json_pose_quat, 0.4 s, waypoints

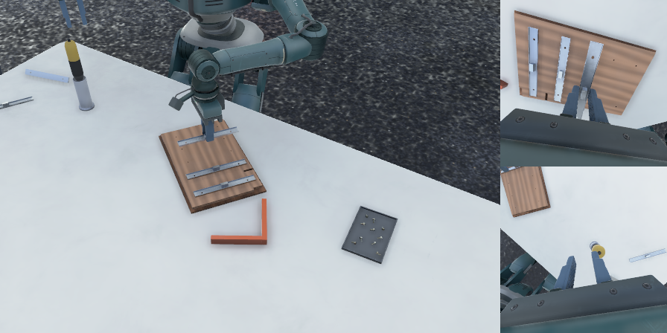R 382 -251 1042, 22 20 -95, 64 -77 -1, 30. L 524 184 857, 0 0 -100, -77 -64 0, 18. Base. Camera 1463 584 1692, -70 -21 -68, -29 96 1
{"right": {"position": [0.382, -0.251, 1.042], "rotation": [0.057, -0.930, -0.335, -0.142], "gripper": 0.030}, "left": {"position": [0.524, 0.184, 0.857], "rotation": [0.001, -0.906, 0.424, -0.001], "gripper": 0.018}, "base": [0.000, 0.000, 0.000]}

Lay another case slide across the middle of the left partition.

{"right": {"position": [0.383, -0.251, 1.042]}, "left": {"position": [0.526, 0.185, 0.810], "gripper": 0.015}}
